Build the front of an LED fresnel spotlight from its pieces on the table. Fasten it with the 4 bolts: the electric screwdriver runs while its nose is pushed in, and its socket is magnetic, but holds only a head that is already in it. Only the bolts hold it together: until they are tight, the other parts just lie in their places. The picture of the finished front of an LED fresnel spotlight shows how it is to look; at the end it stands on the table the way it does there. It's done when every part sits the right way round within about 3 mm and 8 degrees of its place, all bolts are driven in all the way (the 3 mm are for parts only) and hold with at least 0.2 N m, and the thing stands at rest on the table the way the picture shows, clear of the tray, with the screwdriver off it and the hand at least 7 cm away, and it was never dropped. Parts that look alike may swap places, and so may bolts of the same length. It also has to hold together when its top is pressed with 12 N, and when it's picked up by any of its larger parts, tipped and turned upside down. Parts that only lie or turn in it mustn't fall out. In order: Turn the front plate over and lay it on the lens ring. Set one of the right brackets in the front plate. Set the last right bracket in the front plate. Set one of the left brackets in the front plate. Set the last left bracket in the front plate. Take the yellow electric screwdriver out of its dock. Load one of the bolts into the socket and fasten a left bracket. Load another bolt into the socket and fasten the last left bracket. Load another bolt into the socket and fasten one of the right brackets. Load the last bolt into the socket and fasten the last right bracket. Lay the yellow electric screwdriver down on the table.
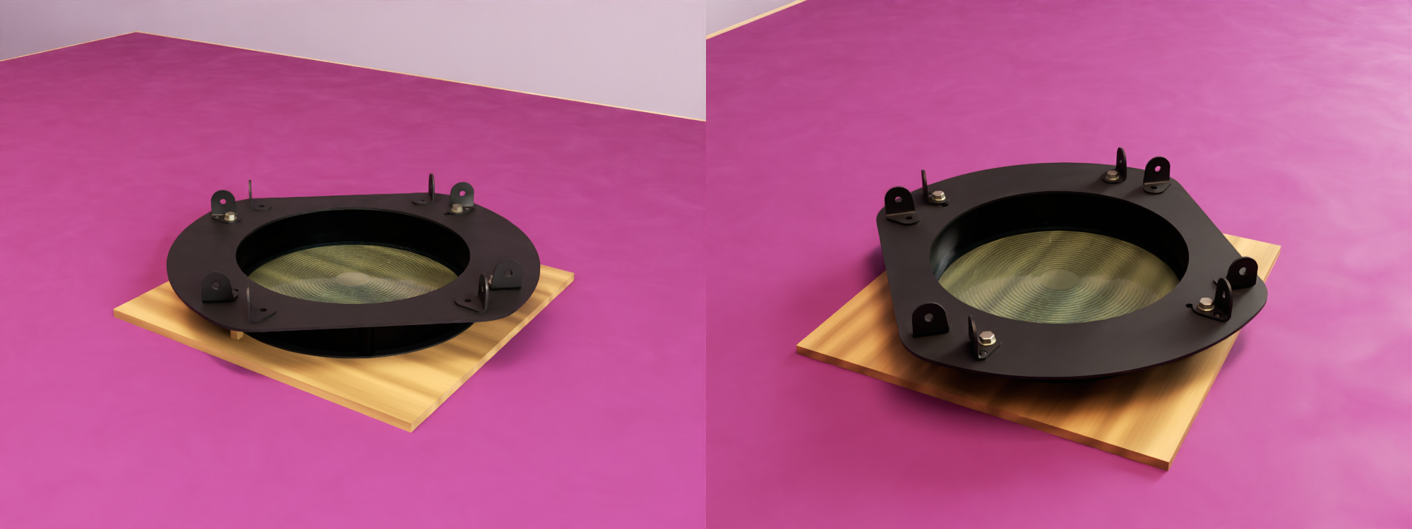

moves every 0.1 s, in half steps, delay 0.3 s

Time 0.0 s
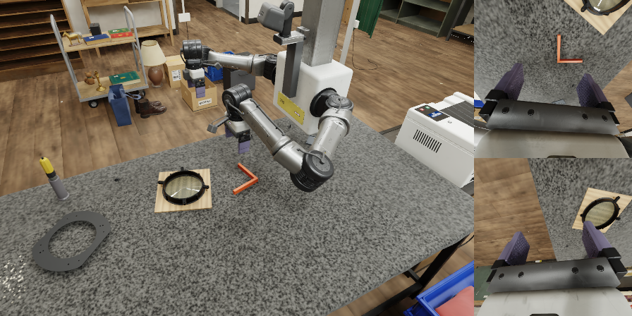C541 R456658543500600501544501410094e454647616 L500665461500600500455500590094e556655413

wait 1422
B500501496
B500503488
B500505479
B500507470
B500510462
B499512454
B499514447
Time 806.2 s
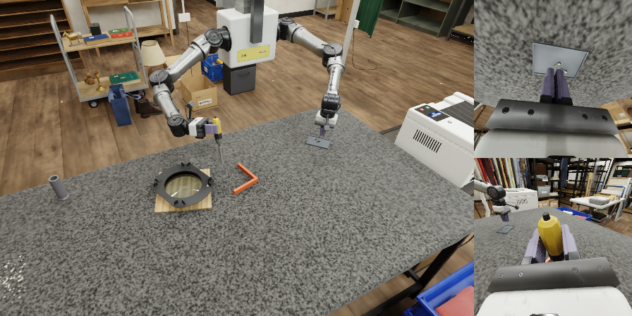C541 R484675502597487479476476406029e408669587 L607721553500600503408499538003e624651629

R530512590476472492500 L450492506510466499500
R529510588476470492500 L449492504508466500500
R530508587478470494500 L450492503508464500500
R530508587478472494500 L452492502508464500500
R530508590475472494500 L452492504508466500500
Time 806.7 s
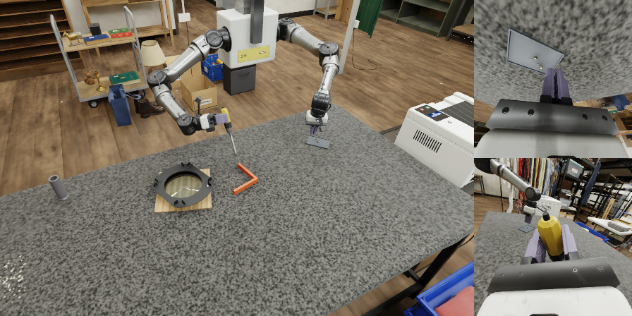C541 R492677525598479506496457410029e404672592 L595718555498599511400497509003e618649625

R529510591475472494500e500504503 L449494504508466500500
R530508590476472492500 L450494506508466500500
R530508587476472492500 L452494504508466500500
R530510584476472492500 L452494504508466500500
R530510584476472492500 L450492506508466500500
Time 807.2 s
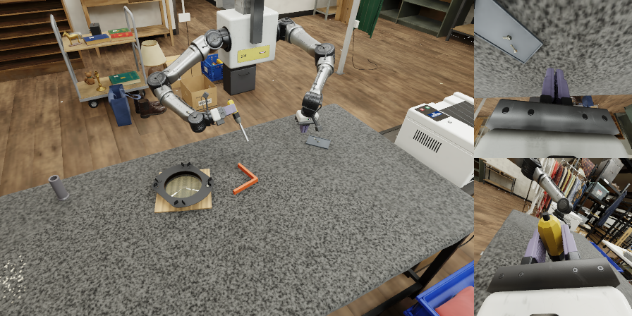C541 R500679548592478534514439422029e404674593 L582717556494598517403498477003e612649622

R527510587476472492500 L449492504508466500500e476494489
R527510590475472494500e511508495 L449492504508466500500
R528510584478474494500 L450490503508466500500
R529512571479476495500 L450490503508464500500
R531516545485482495500 L450492503508466500500
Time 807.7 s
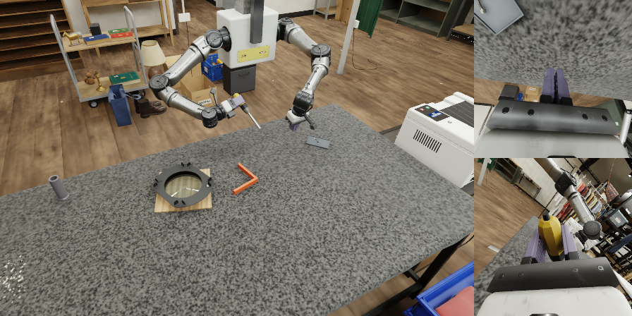C541 R507682571579482559526423442029e406678593 L569715557488597521414501449003e606649619

R532518514 L452492504507468499500
R528516492 L460492505507474499500
R520512489 L472494502506480500500
R510508493 L486498500
R504504496 L493500498500496500500
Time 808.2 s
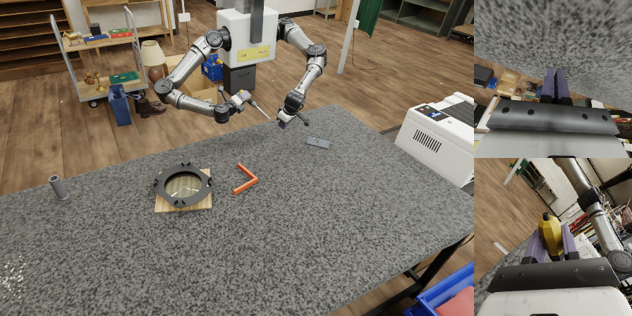C541 R515685586566490574532414460029e412683590 L556713558482595524434506425003e601648617

R501500499
L500500500
hold
hold
hold
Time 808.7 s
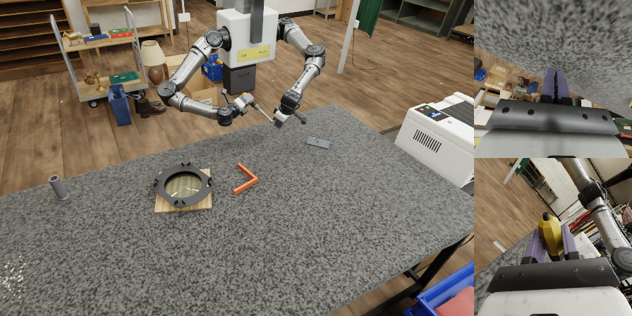C541 R518687584567490574532414459029e415685589 L552712558479595524441508420003e599648617

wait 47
L499498499
L493496496501500501500
L487492495
L489492497
L492494500
hold
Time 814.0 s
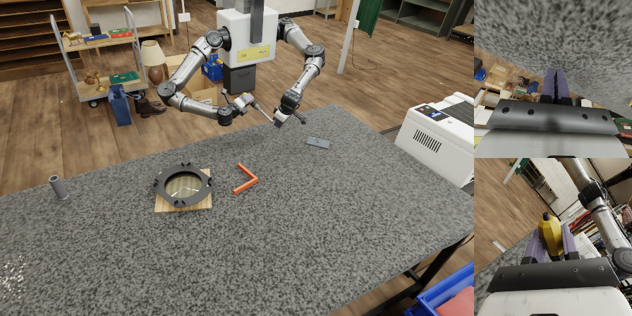C541 R518687584567490574532414459029e415685590 L552712558479595525441508420003e599648617

L497500503
L497498503
R500500500499500499500 L497498503499498501500
R501500499 L497496503493494507500
L496496501486490511500
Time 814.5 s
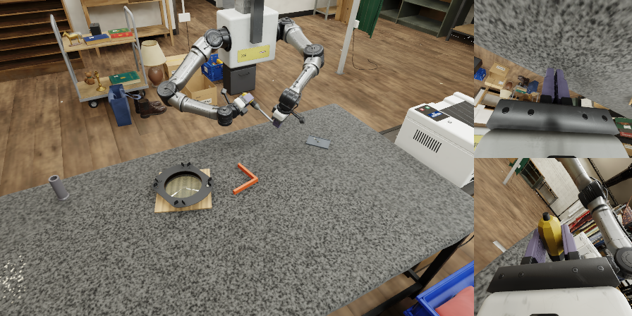C541 R518687584566490574532414459029e415685590 L550711558479595524441508420003e597648616

L497498500483488514500
L497498500483488514500
L496498501483488514500e542494515
Re499496496 L496498501483488514500
L496496501483488514500
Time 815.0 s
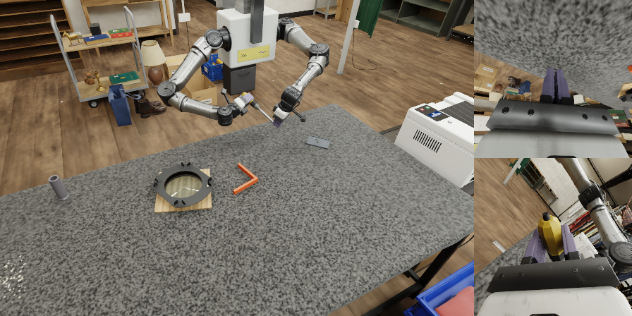C541 R518687584566489574531414460029e415685589 L550711558471595513447496415003e604648619

L496496501483488514500
L496498501483488514500
L497498503484488512500
L497498503491494508500
L496498501
